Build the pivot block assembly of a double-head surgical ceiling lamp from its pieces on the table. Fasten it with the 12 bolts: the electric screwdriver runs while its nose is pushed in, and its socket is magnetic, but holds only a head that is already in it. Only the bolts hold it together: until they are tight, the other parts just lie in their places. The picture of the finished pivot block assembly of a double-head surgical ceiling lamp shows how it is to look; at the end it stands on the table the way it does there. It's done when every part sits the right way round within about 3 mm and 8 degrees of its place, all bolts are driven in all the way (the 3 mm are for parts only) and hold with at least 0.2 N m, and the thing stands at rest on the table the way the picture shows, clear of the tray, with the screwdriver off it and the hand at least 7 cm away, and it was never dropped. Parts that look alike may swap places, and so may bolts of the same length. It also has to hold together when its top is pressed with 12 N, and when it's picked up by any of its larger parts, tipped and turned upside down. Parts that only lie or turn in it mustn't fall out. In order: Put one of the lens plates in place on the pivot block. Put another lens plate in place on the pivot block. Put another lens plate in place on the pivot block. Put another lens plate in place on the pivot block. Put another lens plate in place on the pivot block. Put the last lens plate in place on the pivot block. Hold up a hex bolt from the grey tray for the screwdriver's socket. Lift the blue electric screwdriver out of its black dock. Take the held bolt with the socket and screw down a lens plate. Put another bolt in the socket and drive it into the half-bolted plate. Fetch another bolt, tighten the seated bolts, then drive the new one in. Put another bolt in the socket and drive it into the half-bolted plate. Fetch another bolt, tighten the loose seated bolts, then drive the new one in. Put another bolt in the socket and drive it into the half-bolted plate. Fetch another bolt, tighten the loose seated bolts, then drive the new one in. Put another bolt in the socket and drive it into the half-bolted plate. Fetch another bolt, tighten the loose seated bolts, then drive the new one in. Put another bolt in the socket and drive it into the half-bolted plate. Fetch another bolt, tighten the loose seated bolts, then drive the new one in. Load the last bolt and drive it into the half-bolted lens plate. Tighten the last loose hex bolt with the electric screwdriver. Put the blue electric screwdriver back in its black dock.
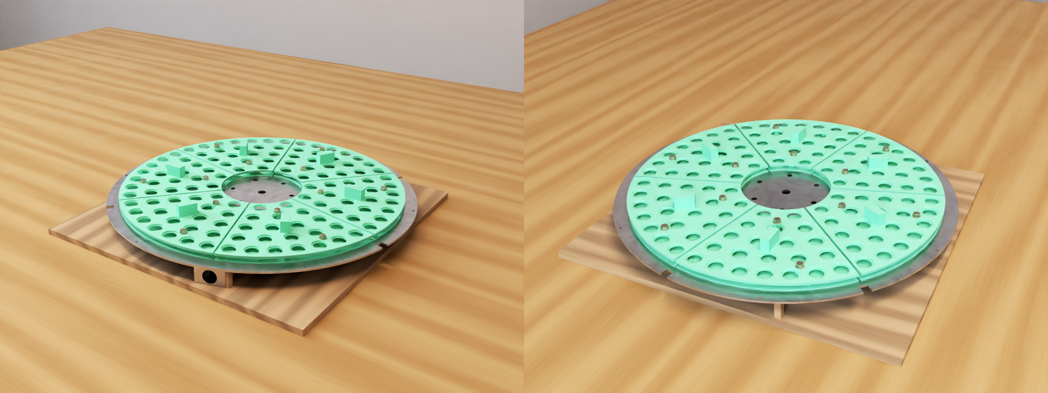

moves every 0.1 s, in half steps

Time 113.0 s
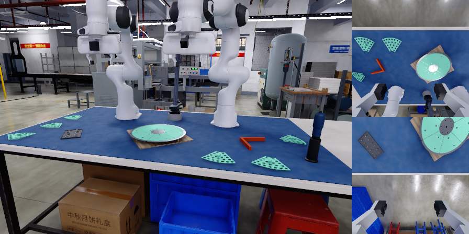C514 R414499484500600500597500477080e408431603 L511501451501600500403501522080e570434555

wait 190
R500500500500500500460 L500500500500500500460
R490506502500500500460 L504510499500502500460
R474516504500500500460 L510522500500504500460
R450530508500500500468 L522548499500506500460
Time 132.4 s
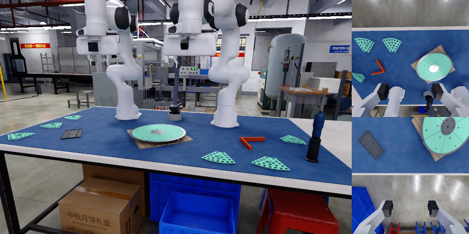C514 R413500484500600500597500477059e408431603 L511502451501600500403501524071e570434555

R429544513 L533572498500510500470
R411554515500500500500 L538590497500512500500
R409558516500498500500 L538592497500514500500
R409558516 L541594498500514500500
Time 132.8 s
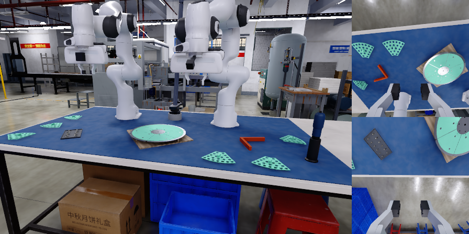C514 R394512488500600500598500478034e406431604 L519521450501600501405500533034e571435553

R411556515 L541594498498512500500
R412556517 L543594498498512500500
R412556517500498500500 L540592496500514500500
R412558519 L540592496500514500500
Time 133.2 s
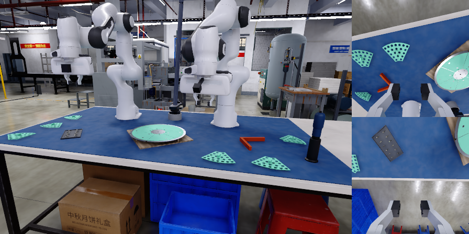C514 R375524492500600500598500480034e402432601 L528541449500600501409500542034e571436547

R412556517 L541594498500514500500
R412556517 L541596498498512500500
R409554516498500500500 L539596499498512500500
R410556518 L537592499500512500500
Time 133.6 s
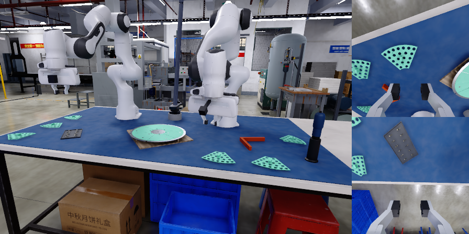C514 R356536496501600500598499480034e398434595 L537561449500600501414500551034e570441538

R410556518499498502500 L537584499500512500500
R410556518 L531570499498510500500
R409556516 L524554498498508500500
R407558516500500500500 L516538500500506500500
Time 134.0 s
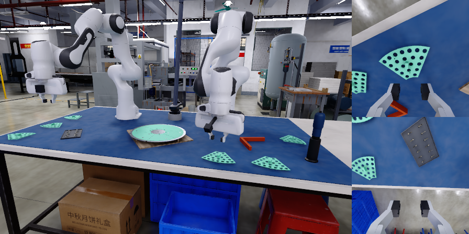C514 R336548500500600500598500482034e391438587 L543577448500600500419500558034e569446529

R410558518 L510524500
R410558518 L506512499
R411556515
R411556513500498502500
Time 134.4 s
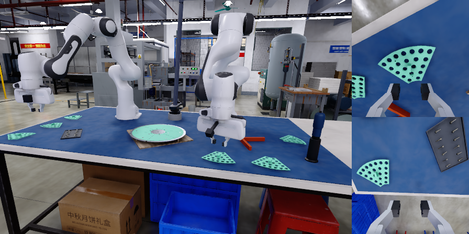C514 R317561504501600500598499482034e382445577 L545580448500600501419500559034e569448527

R411556513
R413556515
R417554514498500500500
R429548511
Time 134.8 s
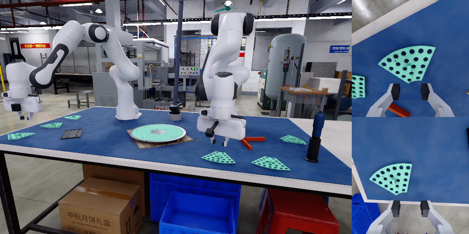C514 R298573508500600501599500483034e371455570 L545580448500600501419500559034e569448527

R443540510
R458526506
R472516505
R486506501
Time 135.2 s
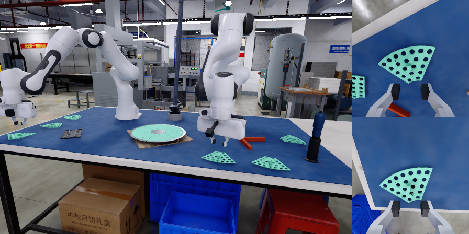C514 R288579510500600500599500483034e365461568 L545580448500600501419500559034e569448527

hold
hold
hold
R500500500500498500500
hold
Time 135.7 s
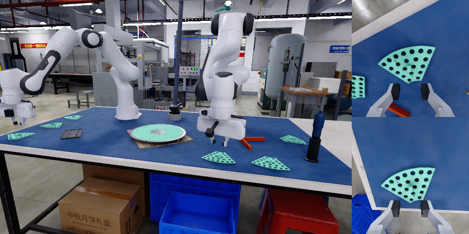C514 R287580510500600500599500484034e365461568 L545580448500600501419500559034e569448527

hold
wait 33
R500506498 L500504500500502500500
R501516494 L500516498
R500530490500498500500 L501532498
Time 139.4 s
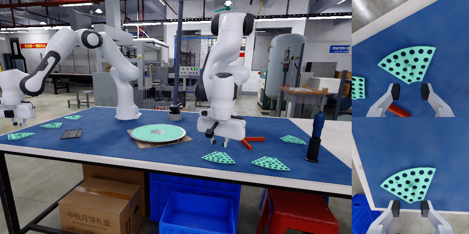C514 R287581510500600500599500484034e364462567 L545582448500600501420500560034e569449526

R499544486500496500500 L502546500
R499550488500496500500 L502546500498502500500
R501542494 L502538500
R500528498 L501528498
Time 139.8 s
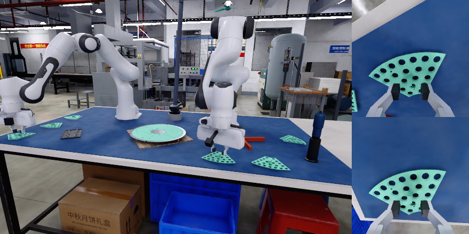C514 R287590507500600500599500487034e361469564 L545591448500600500420500560034e568454521

R498518500 L500520500
R500512500 L500512500
L500504500
R500502500
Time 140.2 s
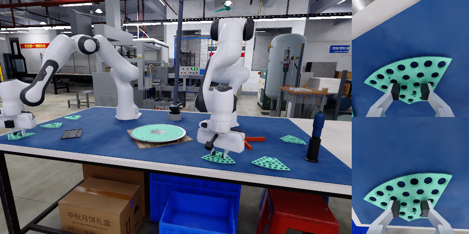C514 R287593507500600500599500486034e361470563 L545594448500600500420500560034e568456519

R500500500500500500466 L500500500500500500466
R500500500 L500500500
hold
hold
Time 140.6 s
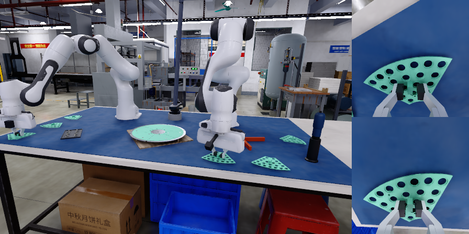C514 R287593507500600500599500486008e360470563 L545594448500600500420500560014e568456519

hold
hold
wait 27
R500494500
R500480500
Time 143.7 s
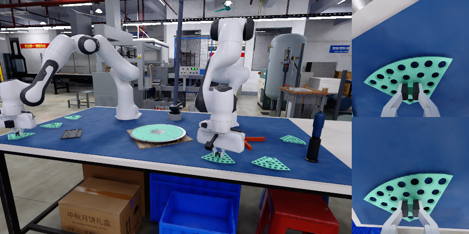C514 R287593507500600500599500486007e361470564 L545594448500600500420500560006e568456519

R500460498
R504440499
R515430503
R539440509
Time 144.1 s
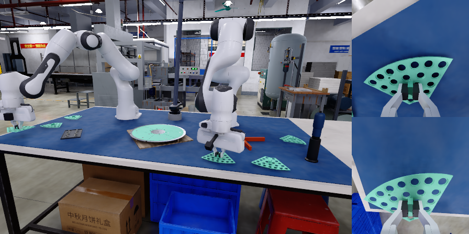C514 R288581507500600500599500486007e364463567 L545594448500600500420500560006e568456519

R567460515500498500500
R591482517
R602492521
R606500522
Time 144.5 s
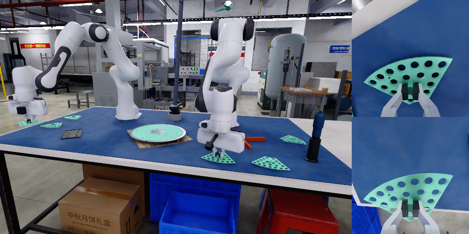C514 R306576511499600499599501487007e374452572 L545594448500600500420500560006e568456519

R606500522
R606502522
R606502522
R606502522501498498500
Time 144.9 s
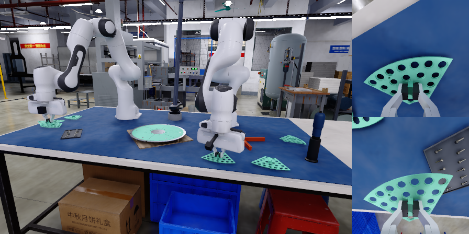C514 R326576514499600499599501487007e384444577 L545594448500600500420500560006e568456519

R608500521
R606498520502498500500
R606498520
R606500520
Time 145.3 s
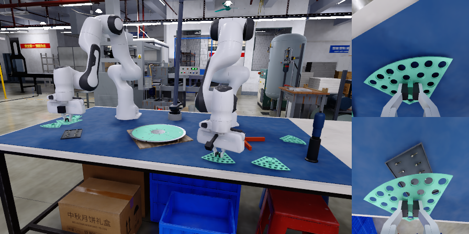C514 R353576519499600500599501488007e392439583 L545594448500600500420500560006e568456519

R606500522
R606498522500498498500
R606498522
R606500522
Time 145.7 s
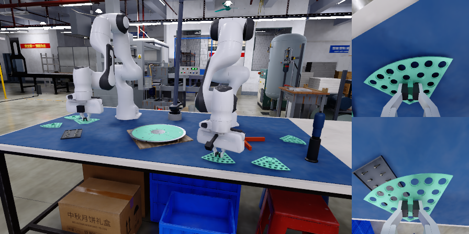C514 R376576523500600499599500489007e399435589 L545594448500600500420500560006e568456519

R606502522
R606500522
R606500522
R606500520
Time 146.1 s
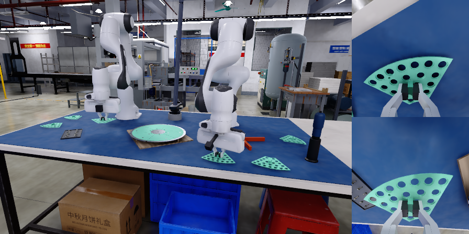C514 R399576527500600499599500488007e405434593 L545594448500600500420500560006e568456519

R606500520502496500500
R606498520
R606498520
R606500522
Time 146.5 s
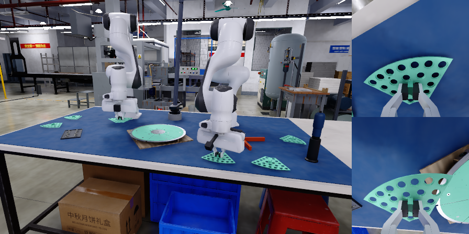C514 R419576531499600500599501490007e410433596 L545594448500600500420500560006e568456519

R608500521500498498500
R610498521
R610498521
R608498519
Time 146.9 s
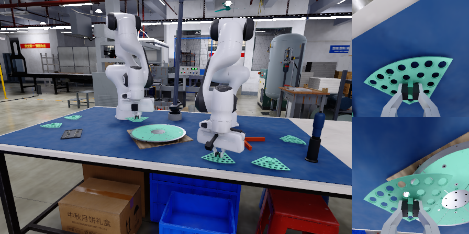C514 R445575536499600499599500490007e416433596 L545594448500600500420500560006e568456519

R603498518
R593500517
R579506514
R555516507
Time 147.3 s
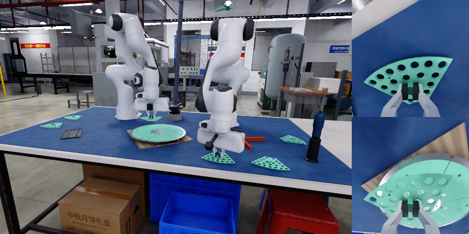C514 R465575539500600499600500490007e421435593 L545594448500600500420500560006e568456519

R532526505
R515528501500498498500
R504520499
R500510500
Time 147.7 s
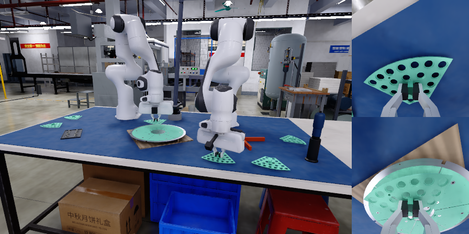C514 R470580540500600499600500491007e424438587 L545594448500600500420500560006e568456519

hold
hold
hold
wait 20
R500502500
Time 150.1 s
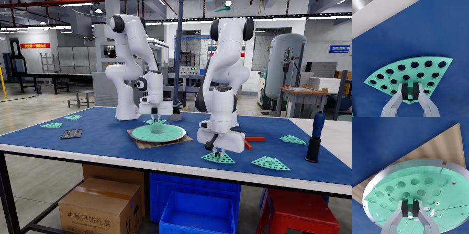C514 R469581540500600499600500491007e424438586 L545594448500600500420500560006e568456519

R500506500
R500510500
R500512500
R500512502
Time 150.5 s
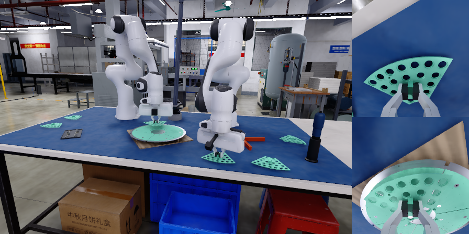C514 R469583540500600499600500491007e425439585 L545594448500600500420500560006e568456519

R500512502
R500512500
R500512500
R500510500
